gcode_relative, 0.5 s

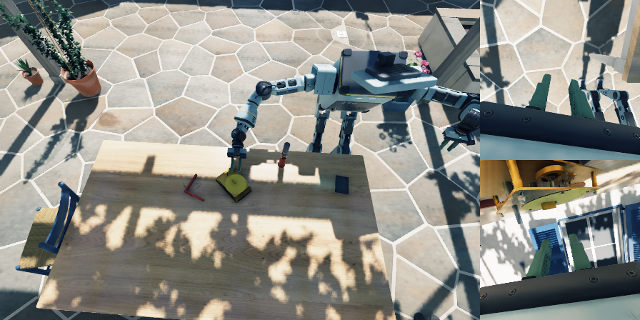R 572 -716 894, 97 -1 -24, 2 100 2, 30. L 441 394 1039, 15 0 -99, -23 -97 -3, 30. Base. Camera 1259 -648 2187, -50 -3 -86, -7 100 0

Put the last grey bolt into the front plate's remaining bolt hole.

T1 G91 G1 X0.7 Y13.2 Z16.7 A1.8 B4.8 C-0.4 S26.2
